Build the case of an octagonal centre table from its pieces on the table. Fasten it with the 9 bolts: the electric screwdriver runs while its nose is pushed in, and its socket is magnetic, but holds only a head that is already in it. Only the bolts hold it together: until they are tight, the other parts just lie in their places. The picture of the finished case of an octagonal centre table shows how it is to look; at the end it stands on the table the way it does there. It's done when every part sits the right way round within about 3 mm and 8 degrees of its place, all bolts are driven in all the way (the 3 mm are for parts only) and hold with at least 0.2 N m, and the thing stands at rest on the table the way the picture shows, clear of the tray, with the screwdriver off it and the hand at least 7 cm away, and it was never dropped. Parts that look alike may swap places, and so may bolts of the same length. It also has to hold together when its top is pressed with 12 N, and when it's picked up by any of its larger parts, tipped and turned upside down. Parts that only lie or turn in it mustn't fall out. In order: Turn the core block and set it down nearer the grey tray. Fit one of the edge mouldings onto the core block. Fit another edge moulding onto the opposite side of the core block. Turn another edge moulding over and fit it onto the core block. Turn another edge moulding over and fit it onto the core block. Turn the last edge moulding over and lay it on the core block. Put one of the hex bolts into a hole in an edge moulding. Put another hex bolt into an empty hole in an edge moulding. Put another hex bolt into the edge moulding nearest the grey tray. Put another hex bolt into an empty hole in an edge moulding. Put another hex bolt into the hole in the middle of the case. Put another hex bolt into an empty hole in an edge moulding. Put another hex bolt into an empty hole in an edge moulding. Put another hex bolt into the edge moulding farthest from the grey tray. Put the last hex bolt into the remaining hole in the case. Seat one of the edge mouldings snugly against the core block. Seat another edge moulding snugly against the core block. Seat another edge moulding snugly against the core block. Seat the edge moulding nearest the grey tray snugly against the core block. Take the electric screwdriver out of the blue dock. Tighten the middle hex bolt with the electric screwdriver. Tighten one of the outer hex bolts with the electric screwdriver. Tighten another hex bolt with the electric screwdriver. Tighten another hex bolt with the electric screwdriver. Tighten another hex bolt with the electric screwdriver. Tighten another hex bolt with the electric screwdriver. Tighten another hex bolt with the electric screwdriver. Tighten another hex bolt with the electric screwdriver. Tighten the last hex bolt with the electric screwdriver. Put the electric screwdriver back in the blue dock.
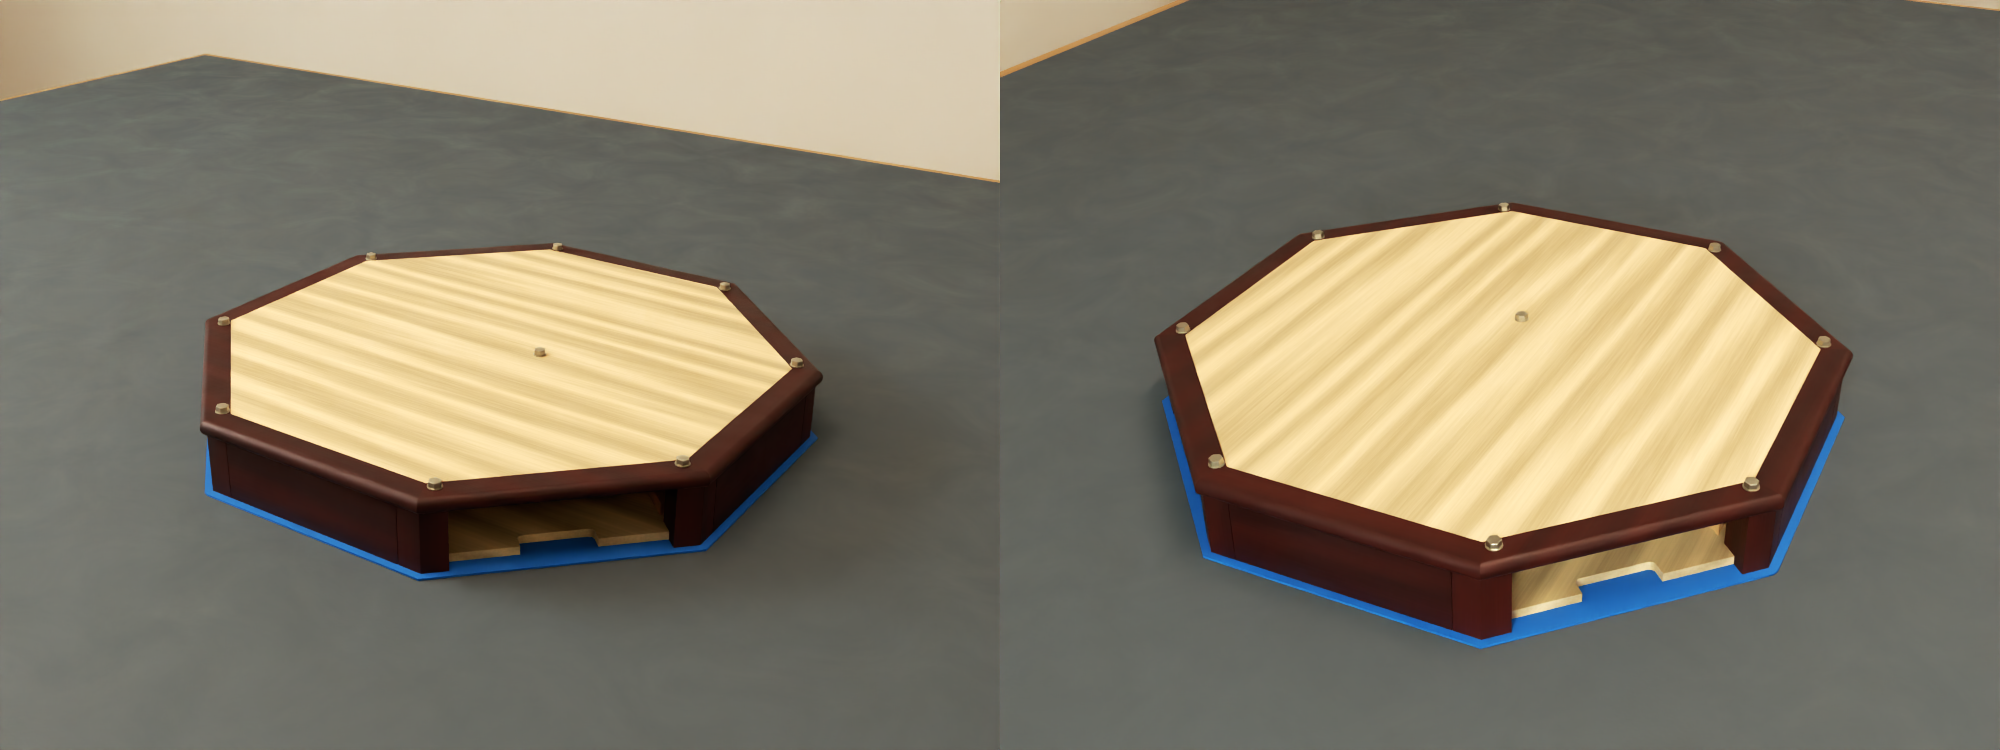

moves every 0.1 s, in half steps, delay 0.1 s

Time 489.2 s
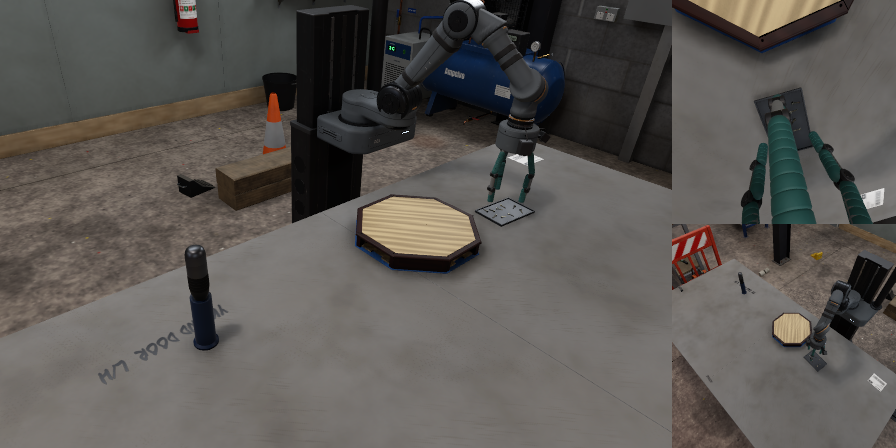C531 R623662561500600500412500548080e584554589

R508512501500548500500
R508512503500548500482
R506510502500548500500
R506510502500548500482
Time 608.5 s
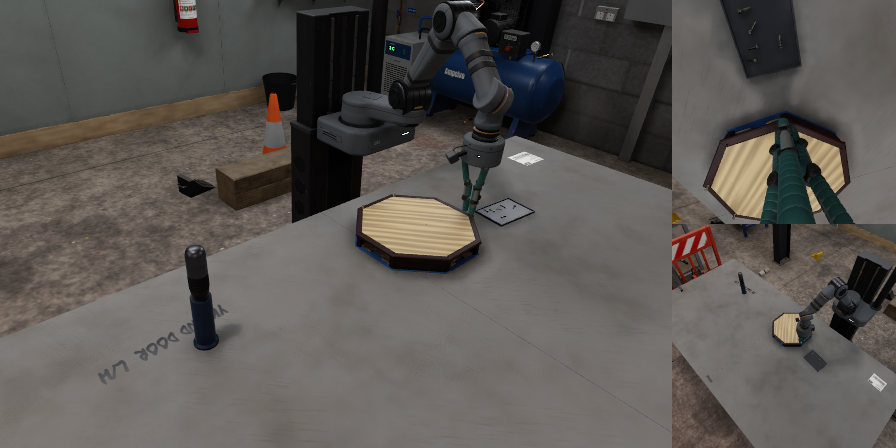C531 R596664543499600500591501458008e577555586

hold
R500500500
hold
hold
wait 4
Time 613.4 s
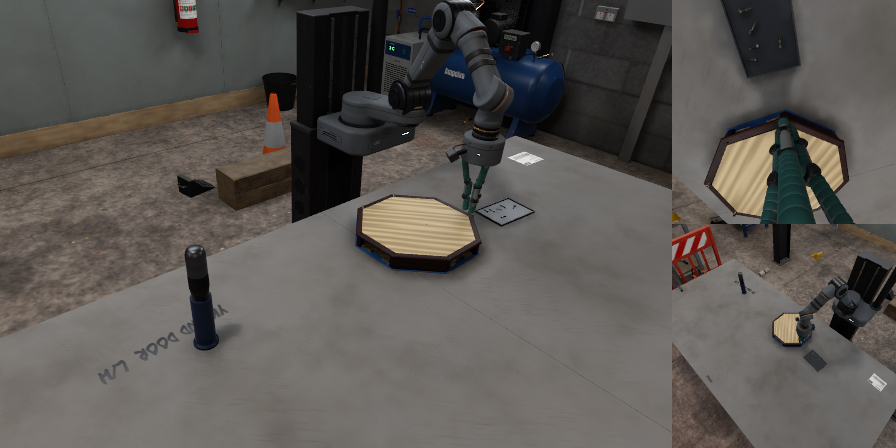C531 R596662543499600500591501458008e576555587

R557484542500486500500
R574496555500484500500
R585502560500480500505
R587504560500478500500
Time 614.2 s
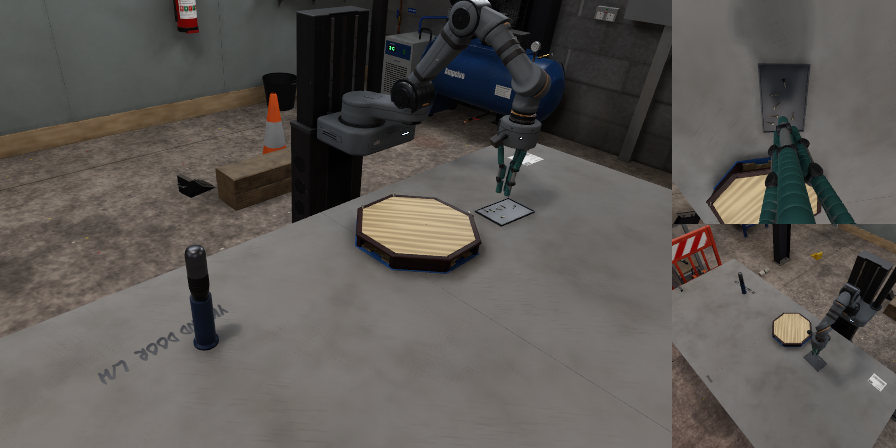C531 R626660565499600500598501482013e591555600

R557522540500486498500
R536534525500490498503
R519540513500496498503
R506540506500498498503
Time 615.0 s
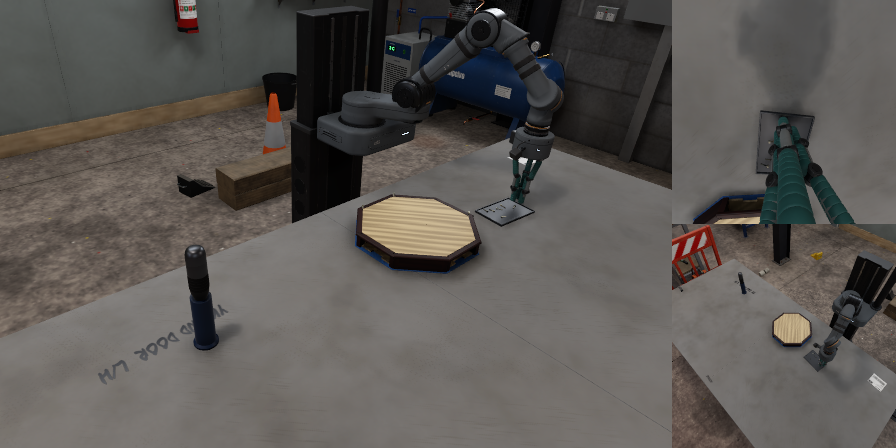C531 R640672574499600500600501493011e603562602

hold
hold
hold
R500500500
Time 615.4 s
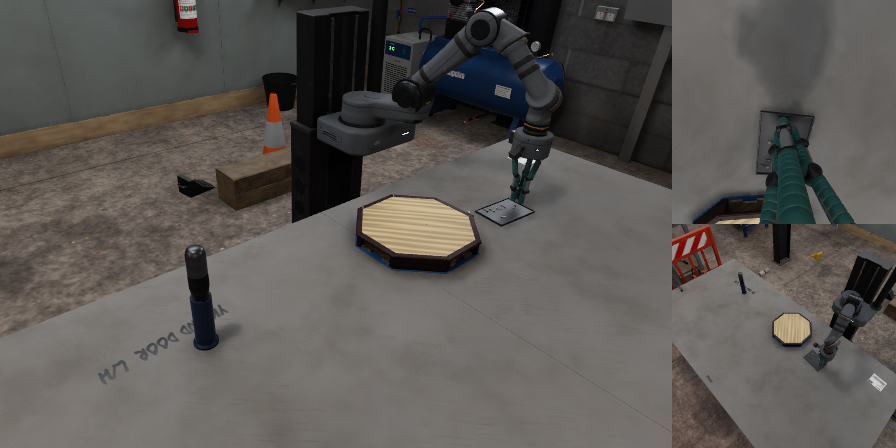C531 R640671574500600500600500493011e602561603

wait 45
R498502498
R493510490
R489516487
R491518489
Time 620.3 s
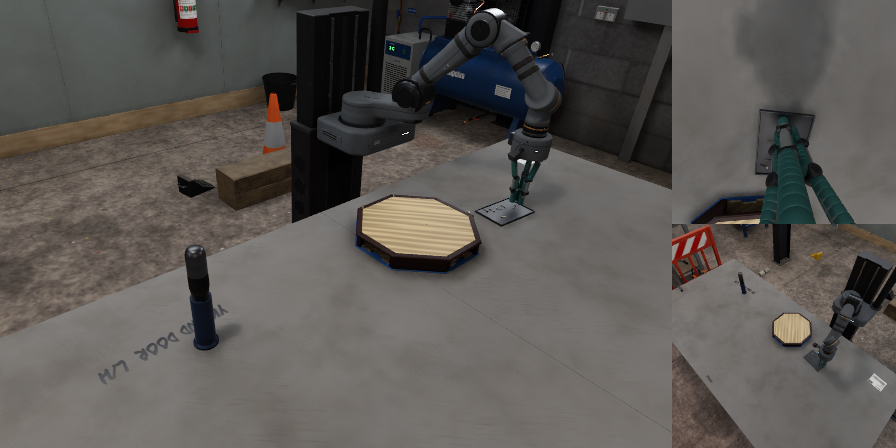C531 R639673573500600500600500493011e602562602

R496516494
R498512498
R500508498
hold
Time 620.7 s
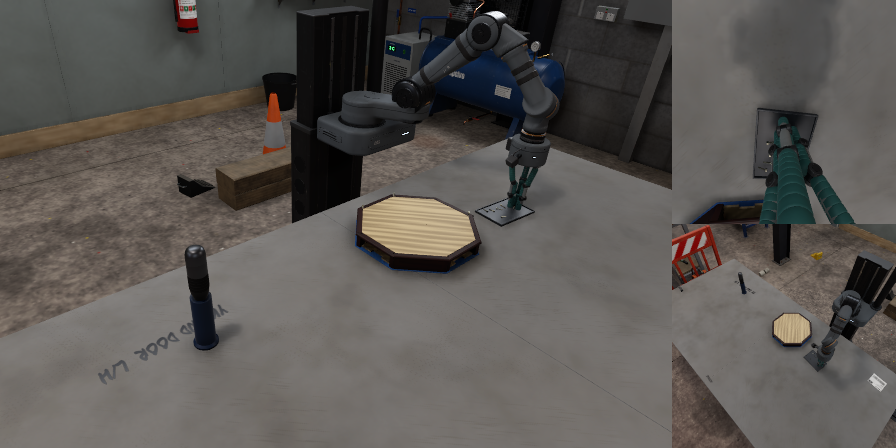C531 R638676572500600500600500493011e603563600

hold
R500502500500500502494
R500504500500500500489
R500504500500500500500
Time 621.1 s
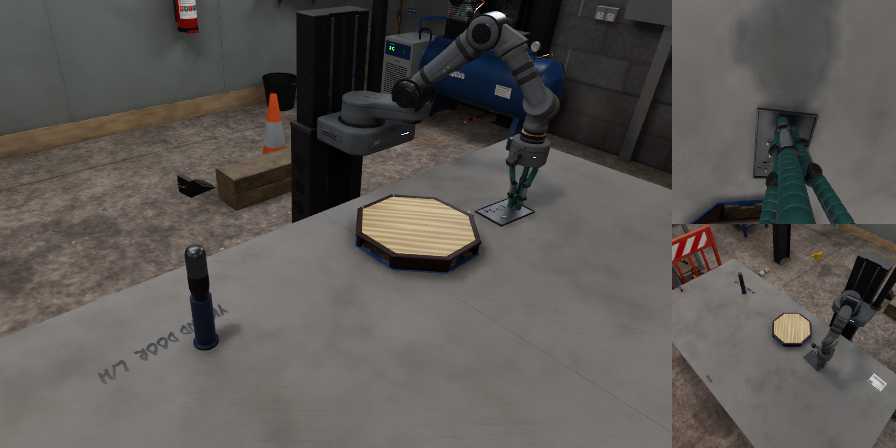C531 R638676572499600500600501493009e603563600

hold
hold
hold
hold
hold
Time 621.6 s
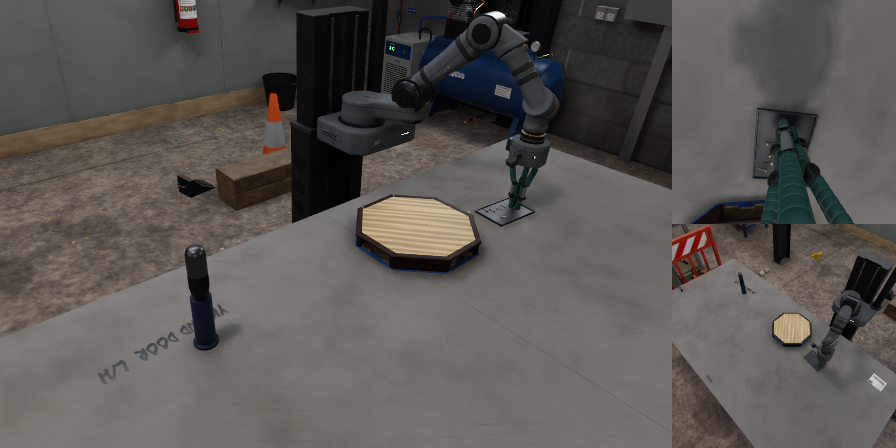C531 R638676572500600500600500493005e603563600

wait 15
R500500500500502500500
R500490500500508500500
R500484500500524500500
R502488498500554500500e501502512
R502496496500578500500
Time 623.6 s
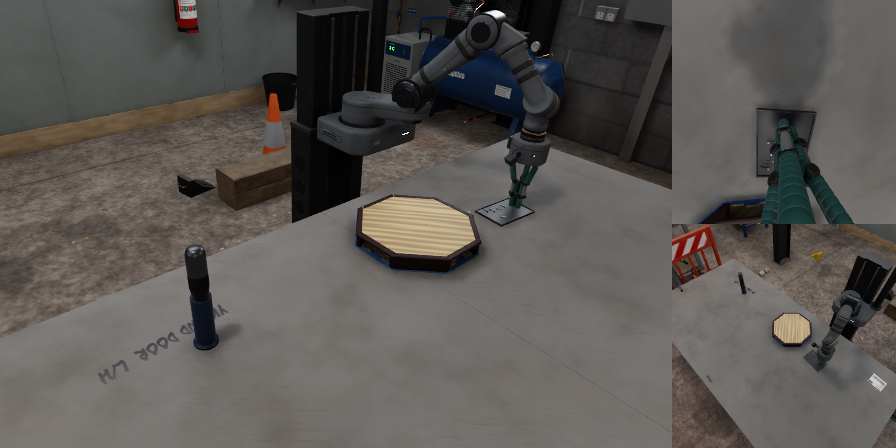C531 R638674572500600500599500484005e602562600

R504500498500588502500
R504502496500592502500
R502502496500594500500
R502500498500592498500
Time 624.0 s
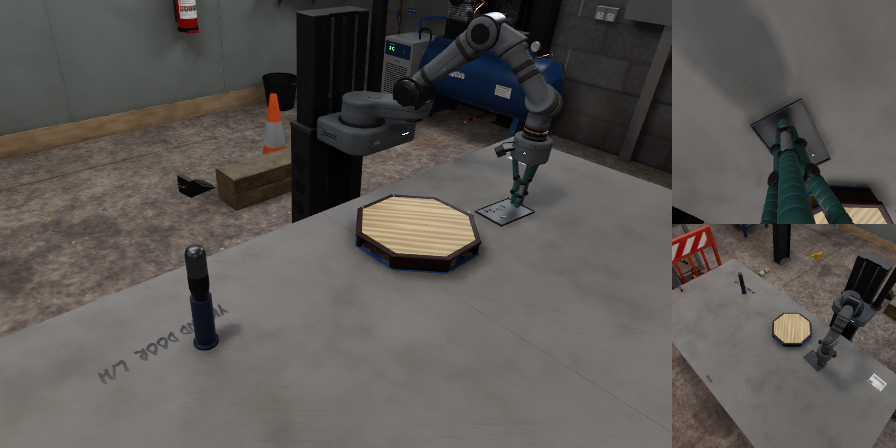C531 R638674571499600500570501428005e604564602

R504498496498592500500
R504500496500592500500
R502500496500594500500
R502500498500594500500
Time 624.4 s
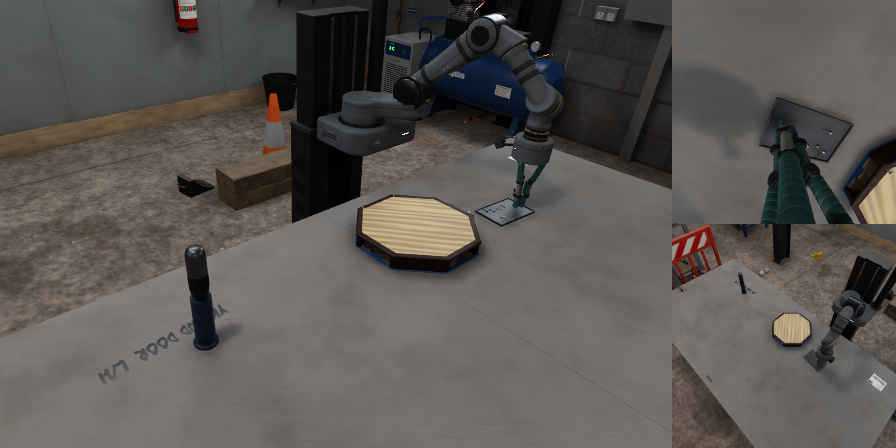C531 R639674570499600500507500400005e604565603

R502500498500594500500
R504500496498592500500
R504500496498592500500e503512510
R504500498500594500500
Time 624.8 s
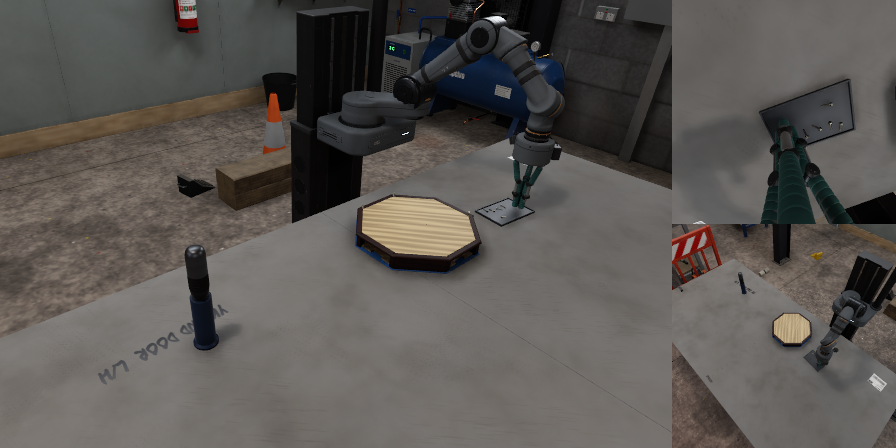C531 R639674570499600500440500420005e604567603

R502500498500594500500
R502498496500594500500
R502500496500592500500
R502500496500592500500
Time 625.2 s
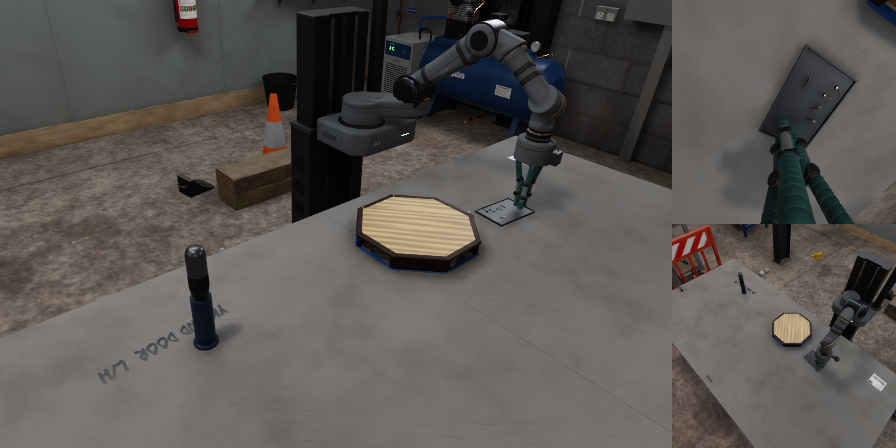C531 R640674569499600500402499479005e605569605

R504500496498594500500
R502500496498594500500
R504500498498592500500
R502500496500594500500
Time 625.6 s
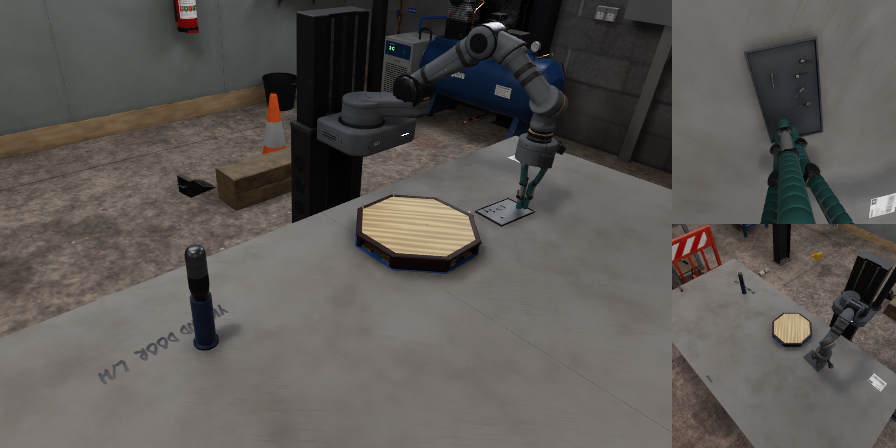C531 R641674568499600500412499548005e605571605

R504500496500594500500e502516506
R504500496500592498500
R502500498498592500500
R502500496498594500500
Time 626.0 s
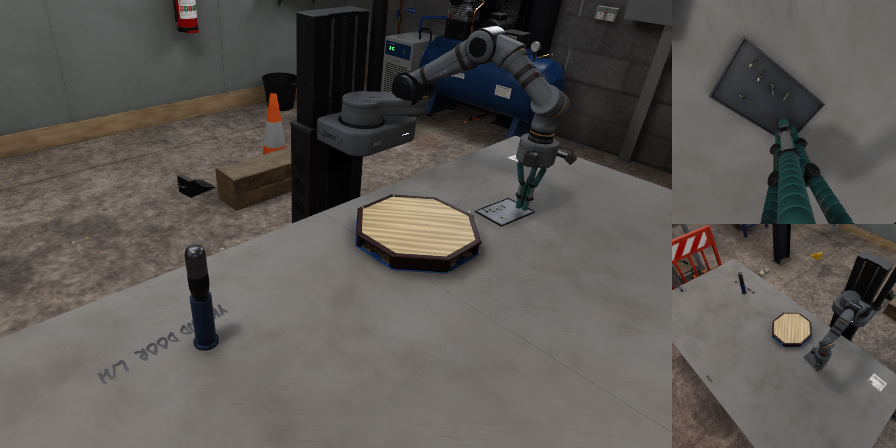C531 R641674567500600500464500593005e605573606

R504500496500592500500
R504502498500578500500
R502506498500552500500
R502510500500528500500
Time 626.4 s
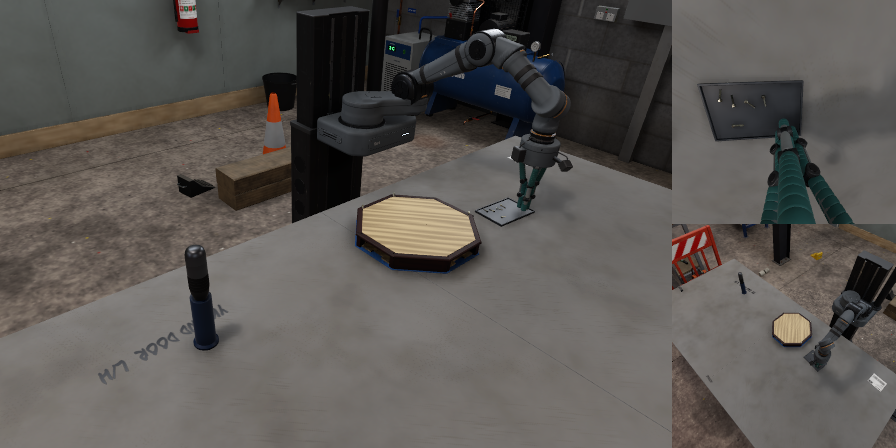C531 R642674567499600500530500595005e606575606

R500510500
R500508498500502500500
R500504498
R502504498500500500514
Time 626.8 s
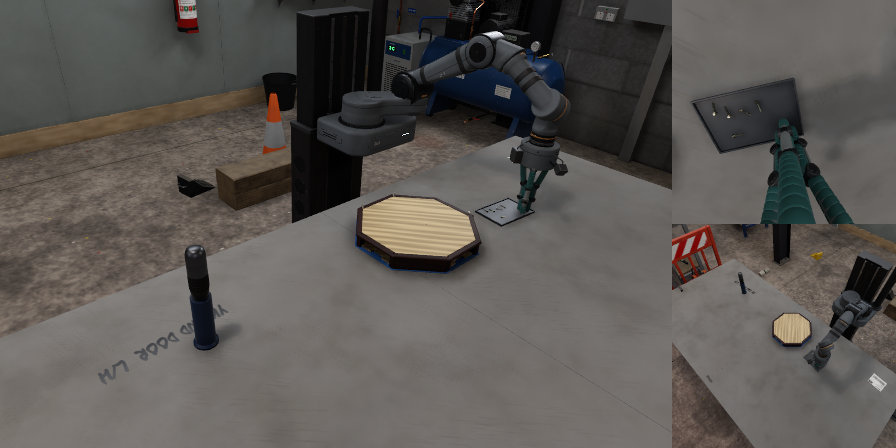C531 R642676566499600500542500591005e606577606

hold
hold
R502504500500500500495
hold
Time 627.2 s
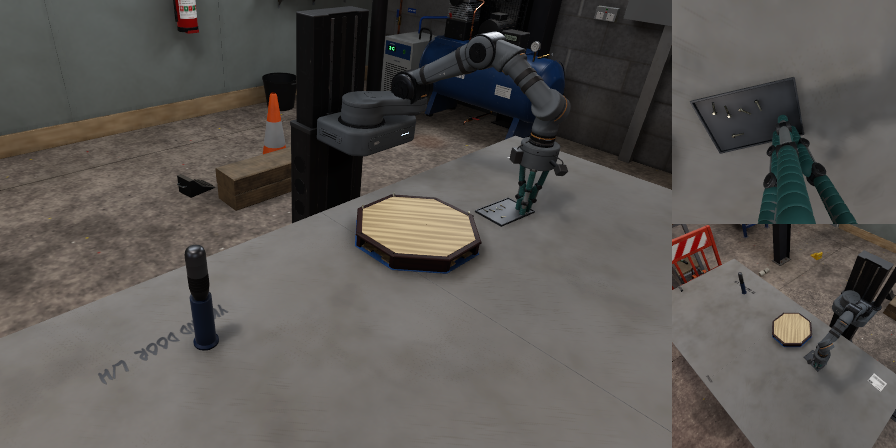C531 R642676566499600500542500591019e606577606

R500504498
R500502498
R502502498
R504502496
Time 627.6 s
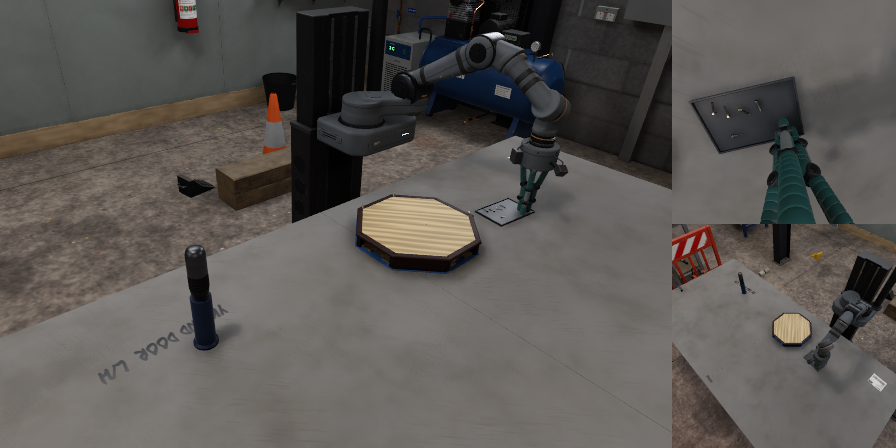C531 R642676566500600500542500591007e606577606

hold
R502502496
hold
R504502496
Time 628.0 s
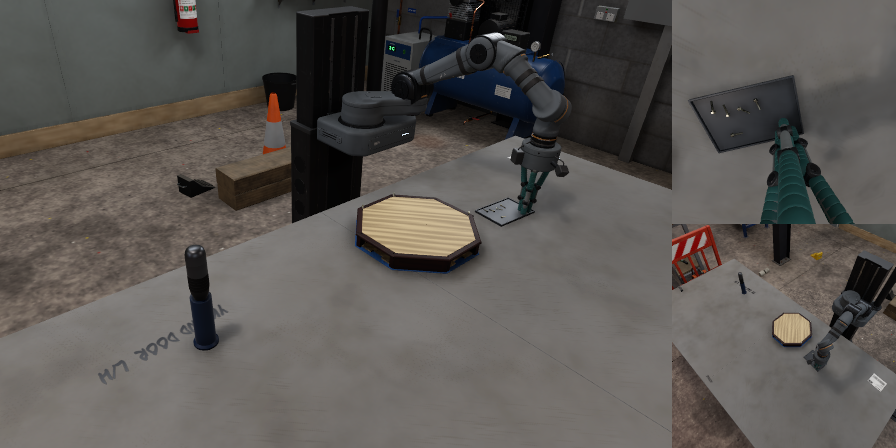C531 R642676566499600500542500591007e607577605

hold
R502502496
hold
hold
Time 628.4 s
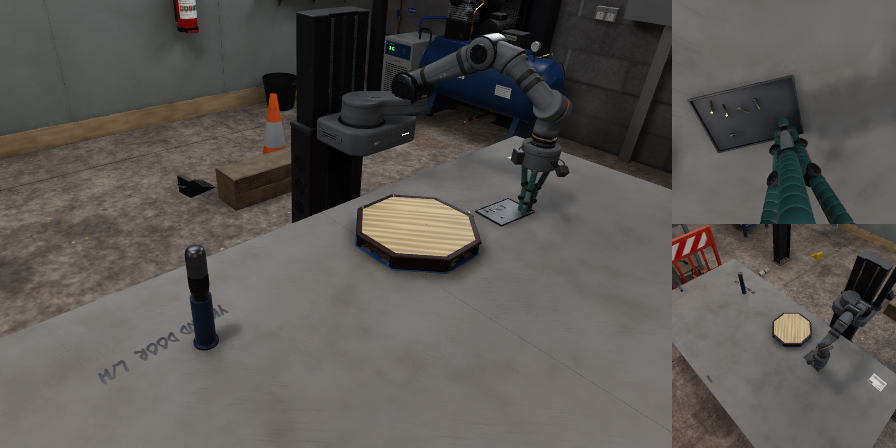C531 R643676566499600500542500591008e607577605

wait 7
R502500496
hold
R502498496
R502496496
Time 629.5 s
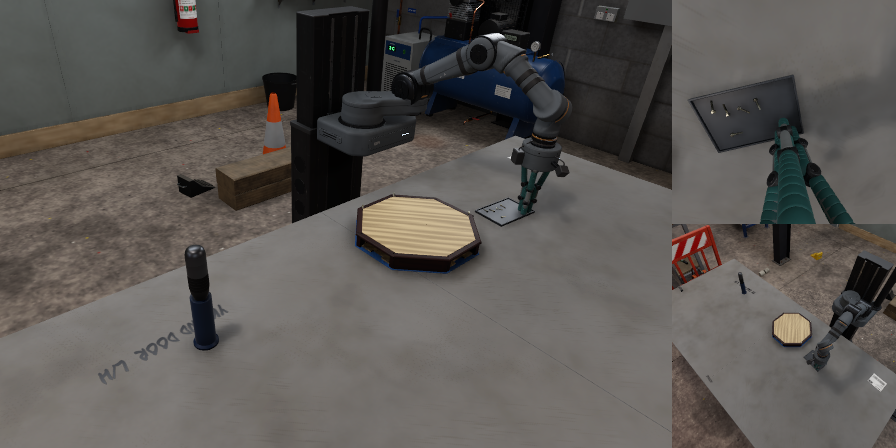C531 R643676566499600500542500591008e607577605

R502496496
R502496496
R502496496
R502496494
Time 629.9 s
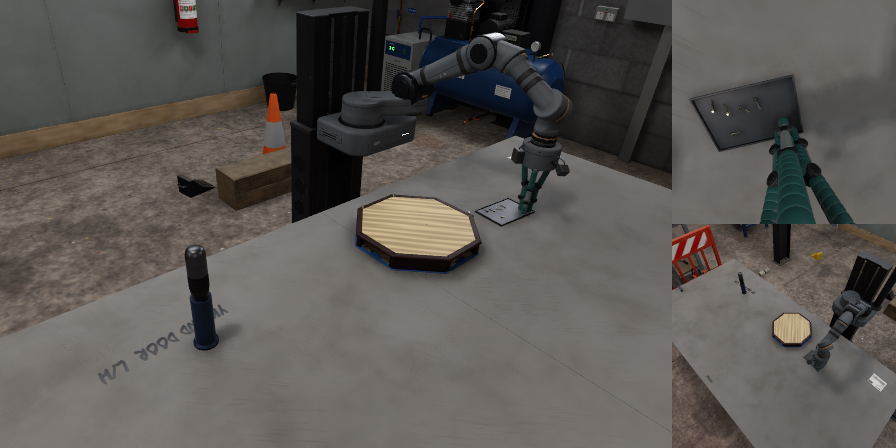C531 R643675566499600500542500591008e607577605

R502496494
R504494494
hold
R504498494
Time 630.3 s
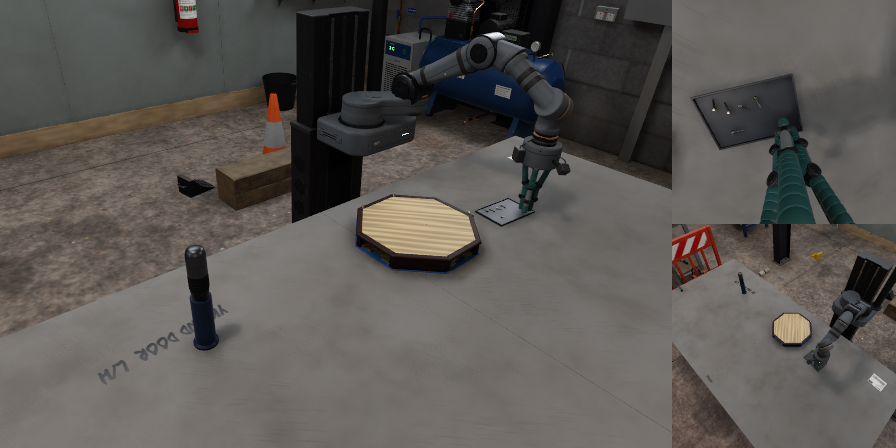C531 R643674565499600500542500591007e607577605

R502498498
hold
hold
R502500498
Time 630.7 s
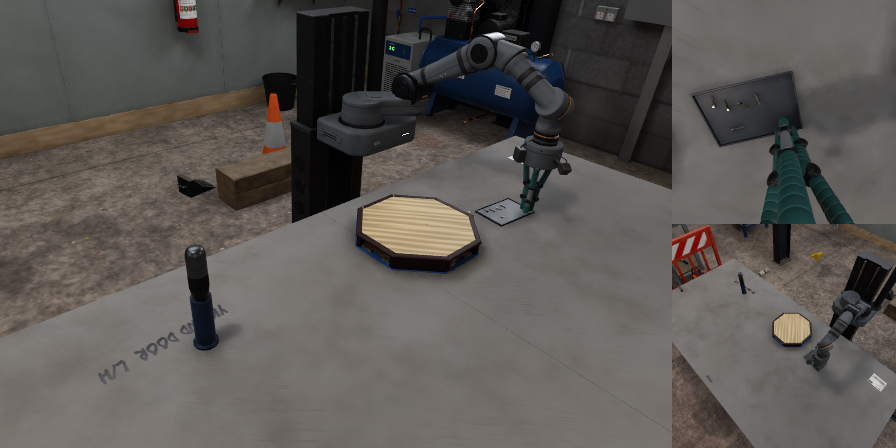C531 R643674564499600500542500591007e607577605

hold
hold
hold
R500502500500500500503
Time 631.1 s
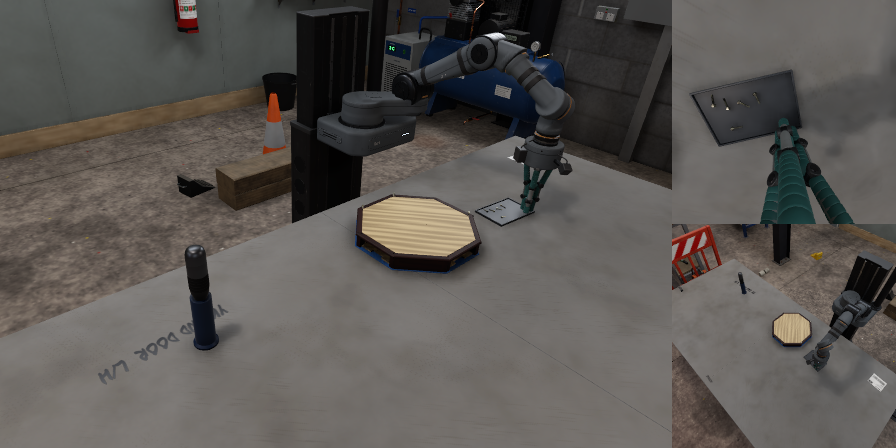C531 R644674564499600500542500591007e607577604

R500502500500500500503
R500500500500500500503
R500500500500500500496
hold
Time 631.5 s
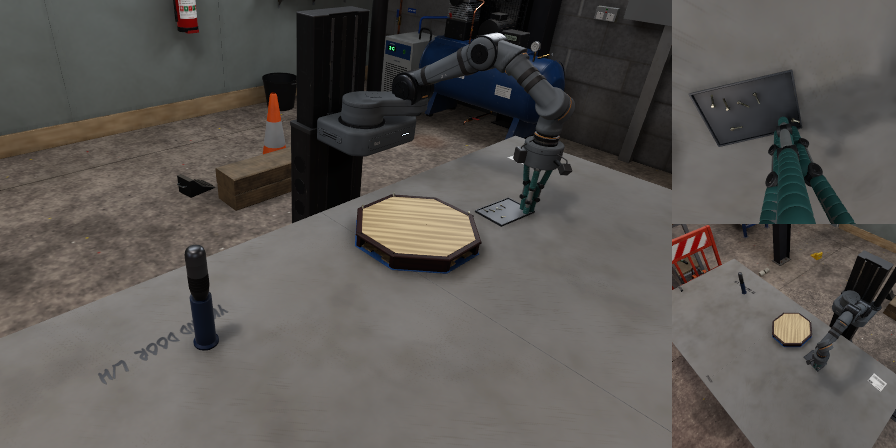C531 R644674564499600500542500591011e607577604

hold
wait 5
R500498500
R500496500
R500492500
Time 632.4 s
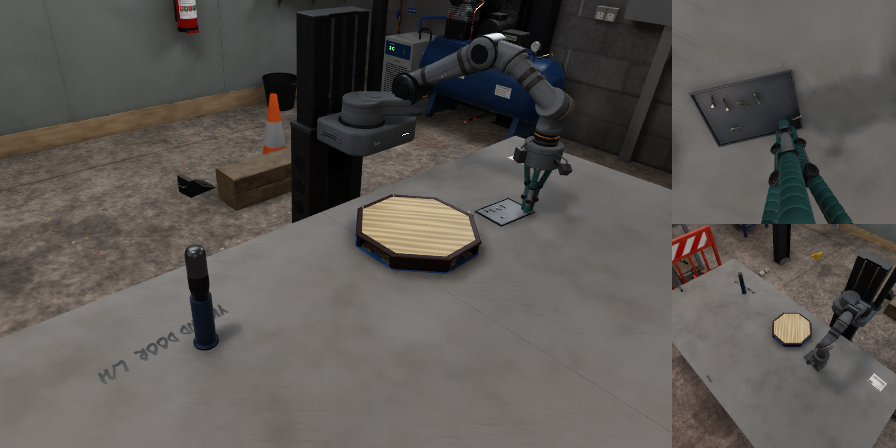C531 R644674564499600500542500591003e607577604

R500488500
R500488500
R500490500
R500494500
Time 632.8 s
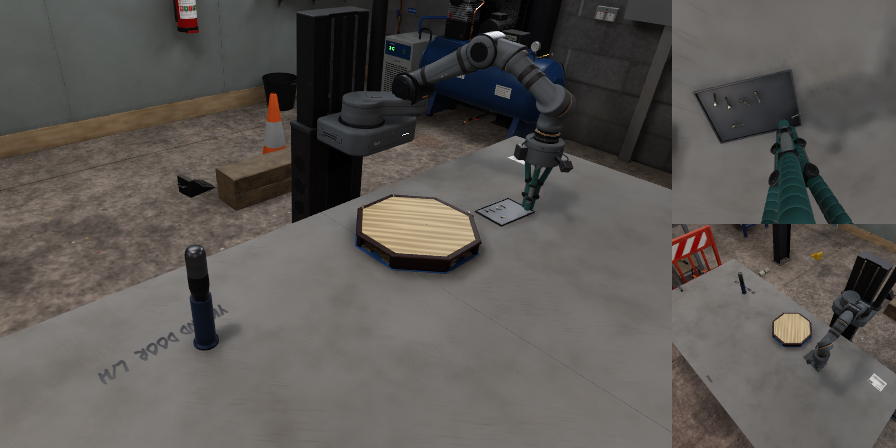C531 R644672564499600500542500591003e607576605

hold
hold
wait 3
R500500500500500500509
R494500506
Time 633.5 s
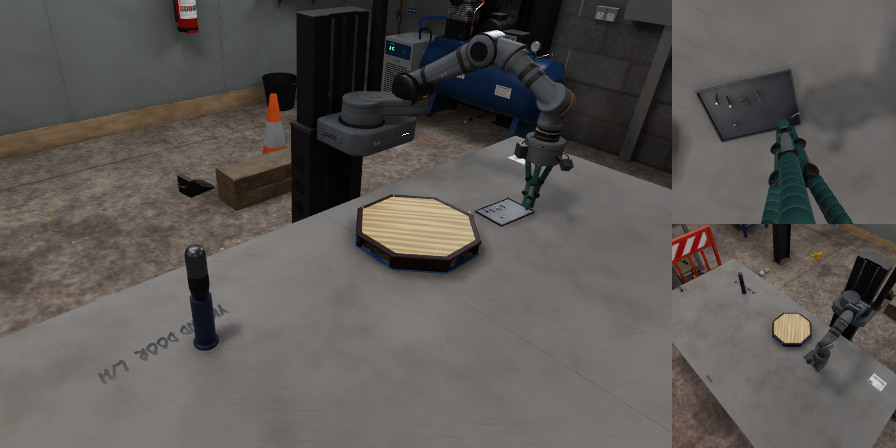C531 R644671564499600500542500591003e607576605

R489500517
R489498515
hold
R498502500
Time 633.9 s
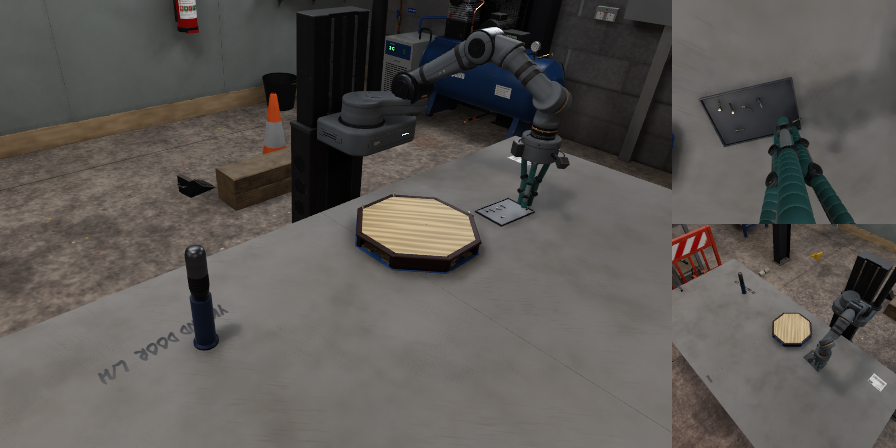C531 R642671567500600500542500591012e605574607

hold
R500500502
hold
hold
hold
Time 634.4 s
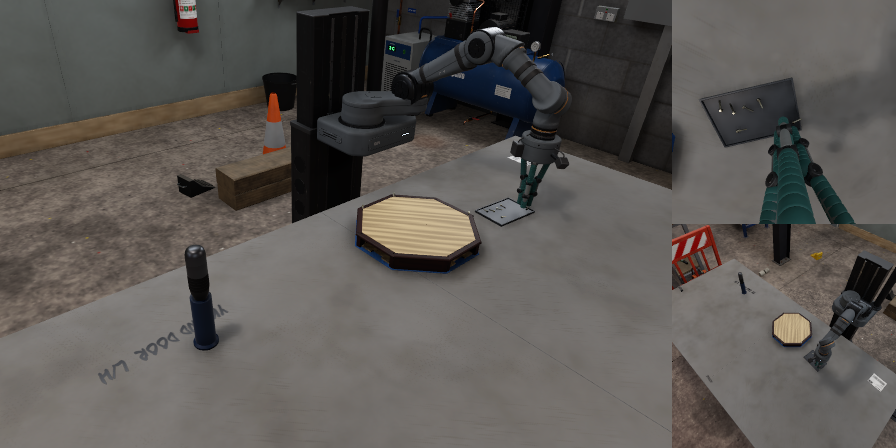C531 R642671567499600500542500591012e605574607

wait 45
R500498500
R498490504
R495486508
R494500506
R498516504500502500500
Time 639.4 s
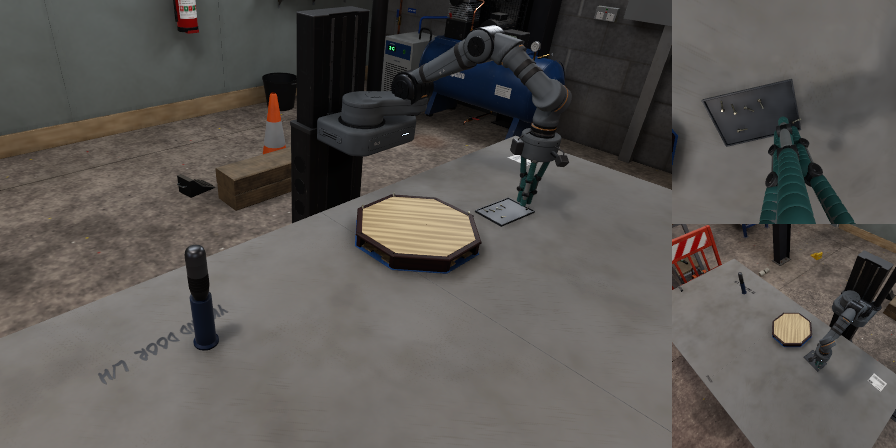C531 R641669568499600500542500591012e605573608

R500518502
hold
hold
hold
